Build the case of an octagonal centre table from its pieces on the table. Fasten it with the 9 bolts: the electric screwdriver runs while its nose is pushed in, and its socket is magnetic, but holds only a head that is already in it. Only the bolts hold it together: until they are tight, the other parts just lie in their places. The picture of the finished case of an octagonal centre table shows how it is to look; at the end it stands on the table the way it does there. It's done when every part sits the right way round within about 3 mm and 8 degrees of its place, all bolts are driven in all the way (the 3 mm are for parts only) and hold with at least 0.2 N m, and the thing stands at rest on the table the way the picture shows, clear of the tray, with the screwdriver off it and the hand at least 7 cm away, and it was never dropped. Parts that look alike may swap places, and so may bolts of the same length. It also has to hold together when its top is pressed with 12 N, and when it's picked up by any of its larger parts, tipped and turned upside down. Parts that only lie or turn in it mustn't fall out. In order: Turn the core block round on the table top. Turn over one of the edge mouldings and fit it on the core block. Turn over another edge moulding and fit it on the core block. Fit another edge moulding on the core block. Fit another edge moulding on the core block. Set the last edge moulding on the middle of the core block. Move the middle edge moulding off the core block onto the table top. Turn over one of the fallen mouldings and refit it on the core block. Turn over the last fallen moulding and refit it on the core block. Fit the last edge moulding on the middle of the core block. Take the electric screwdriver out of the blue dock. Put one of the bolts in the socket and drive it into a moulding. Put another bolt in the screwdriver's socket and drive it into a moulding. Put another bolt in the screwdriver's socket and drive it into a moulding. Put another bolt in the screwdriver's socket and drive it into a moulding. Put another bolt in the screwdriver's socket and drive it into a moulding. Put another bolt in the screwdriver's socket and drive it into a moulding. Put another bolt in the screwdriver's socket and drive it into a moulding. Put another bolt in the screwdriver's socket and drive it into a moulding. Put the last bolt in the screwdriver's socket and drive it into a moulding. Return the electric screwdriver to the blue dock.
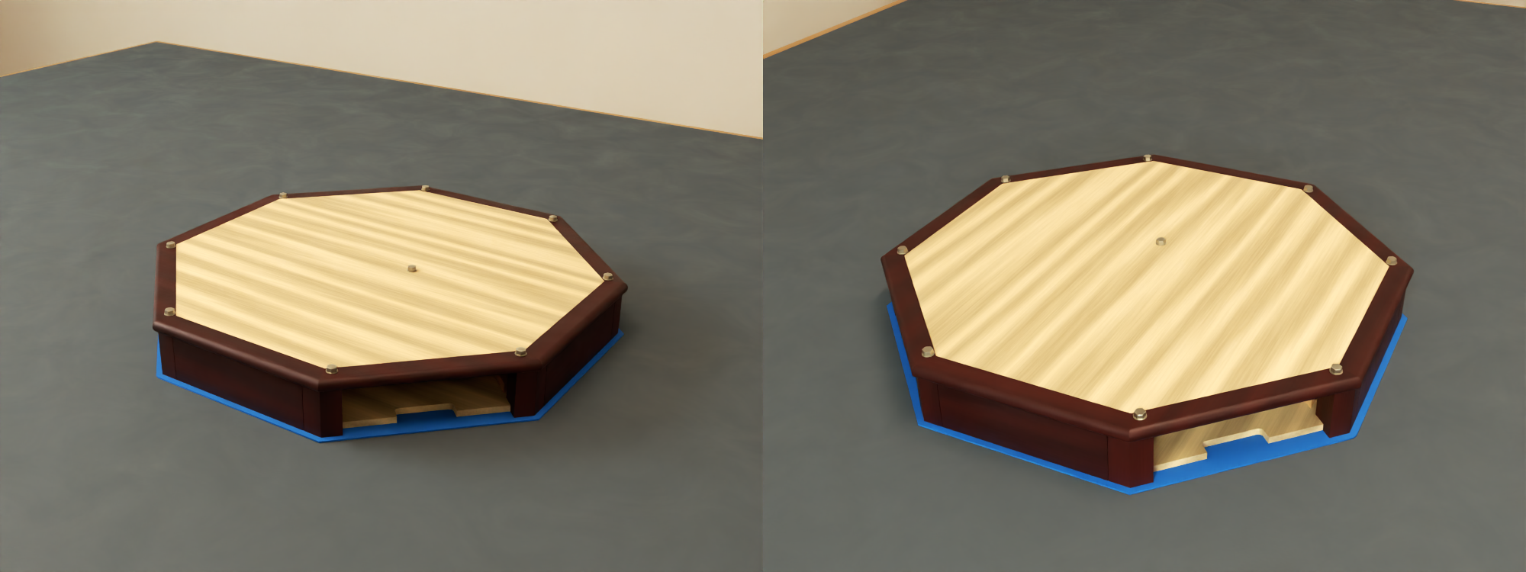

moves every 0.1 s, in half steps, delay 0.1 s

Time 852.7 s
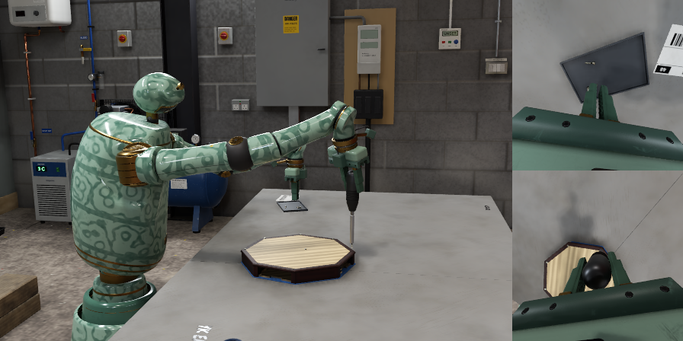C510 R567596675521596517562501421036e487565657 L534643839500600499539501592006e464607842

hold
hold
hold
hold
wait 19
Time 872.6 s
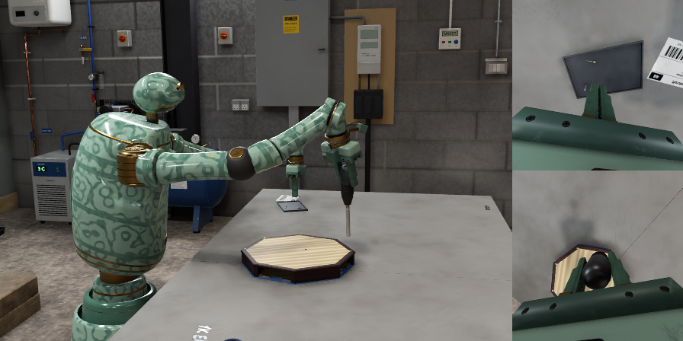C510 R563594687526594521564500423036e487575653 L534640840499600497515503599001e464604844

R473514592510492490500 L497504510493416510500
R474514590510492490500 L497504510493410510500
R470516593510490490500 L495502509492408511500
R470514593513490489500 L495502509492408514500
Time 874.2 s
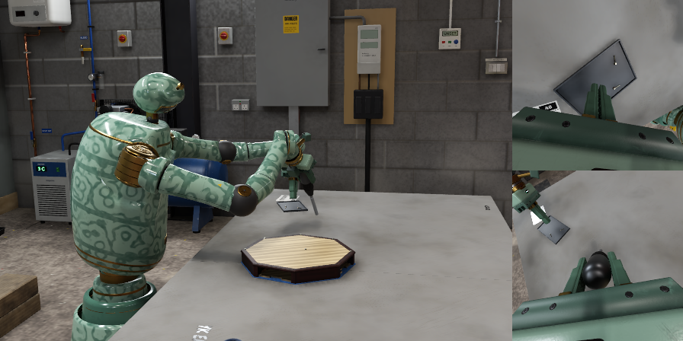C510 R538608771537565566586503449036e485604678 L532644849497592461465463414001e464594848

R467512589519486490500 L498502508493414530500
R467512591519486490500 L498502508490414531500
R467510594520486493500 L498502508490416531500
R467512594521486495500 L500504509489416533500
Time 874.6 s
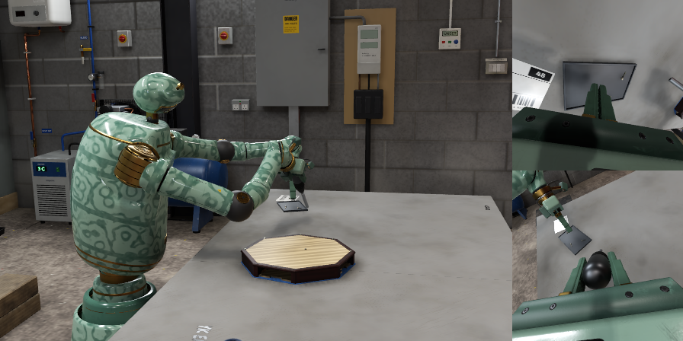C510 R532611788533554577591504458036e481611689 L532645850502589455525456414001e462594851

R468514592522484496500 L500504509488416535500
R470510584521486495500 L500502509488416535500
R473506574517488493500 L499502511488416535500
R480502553514492496500 L499498506488428530500
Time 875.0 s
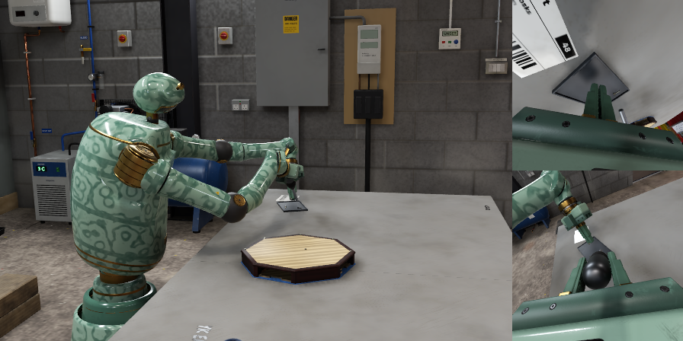C510 R526614808526540588595507469036e476613701 L532646853509587451580464452001e459595853

R487500532508494498500 L499492497489440524500
R493500512 L498488487491458516500
R496498503503500499500 L493484483495476509500
L495484484498490504500
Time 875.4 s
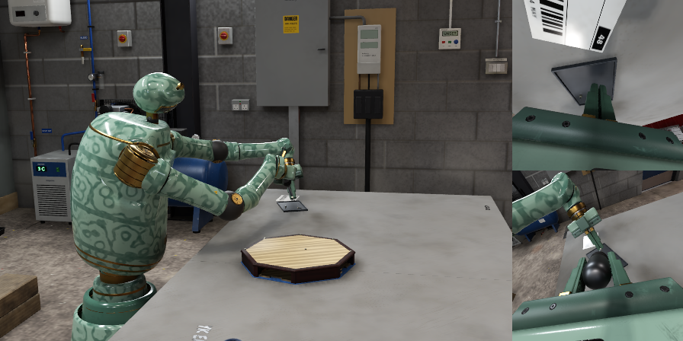C510 R524614814523536591596507473036e475614704 L532645852515585450597477491001e454595857

L495488488
L497494494
hold
L498498499500500500500
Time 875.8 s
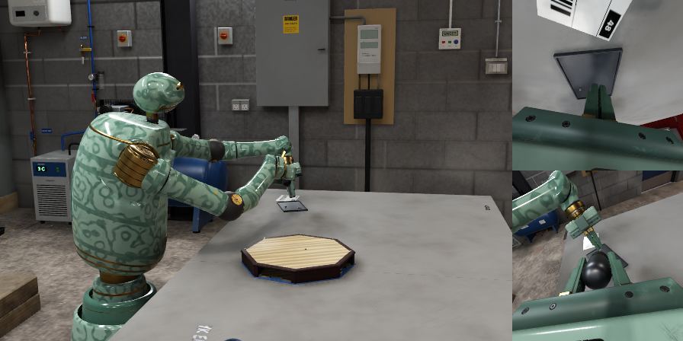C510 R524614814523535591596507473036e475614704 L532643850516585449597478493001e453595858

hold
L498496499
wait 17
L499498497
L498496495
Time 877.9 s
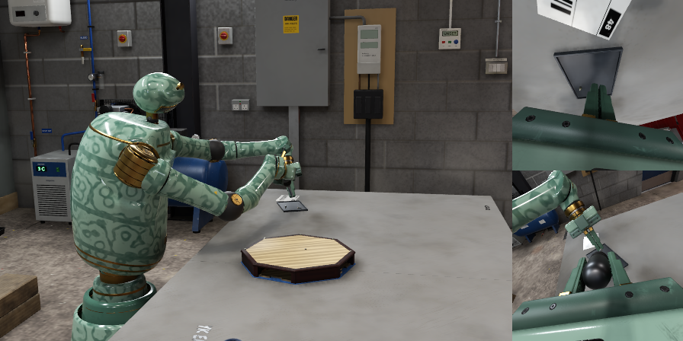C510 R524614814523535591596507473036e475614704 L532642849516585450597478493001e453595858

L496494491
L494494490
L496494491
L498494492
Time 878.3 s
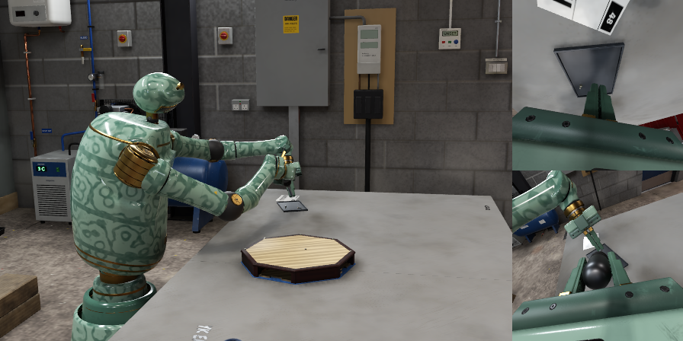C510 R524614814523535591596507473036e475614704 L531642847516585450597478493001e452595859

L498492492
L497490489
L498490487
L498490487
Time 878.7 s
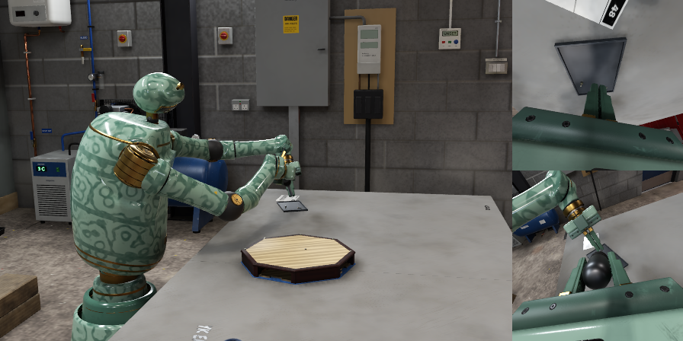C510 R524614814523535591596507473036e475614704 L531641846516585450597478493001e451595860

L498490487
L498490487
hold
hold
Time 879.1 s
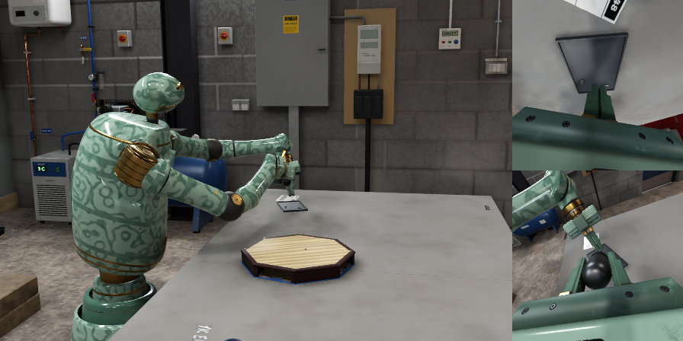C510 R524614814523535591596507473036e475614704 L531640845516586451597478494002e450595860

hold
hold
L498494495
L498496499
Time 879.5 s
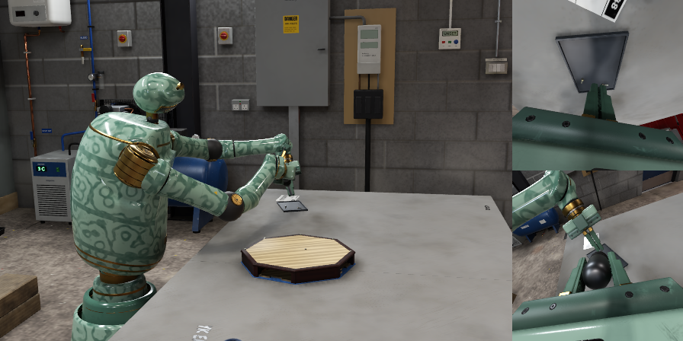C510 R524614814523535591596507473036e475614704 L530640845516586451597478493002e450595860

L499498502
L500500500
hold
hold
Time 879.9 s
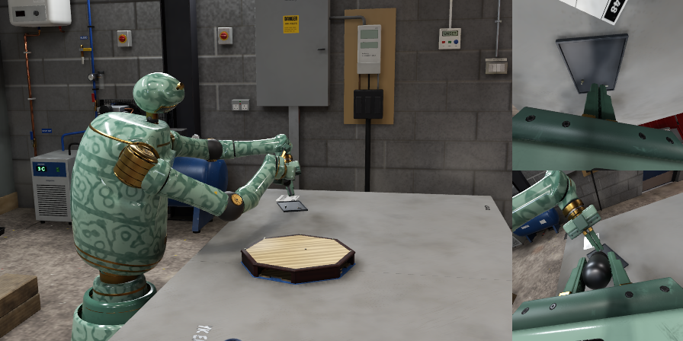C510 R524614814523535591596507473036e475614704 L531640846516585450597478493001e451595860

hold
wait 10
L499498497500500500514
L499498497500500500513
hold
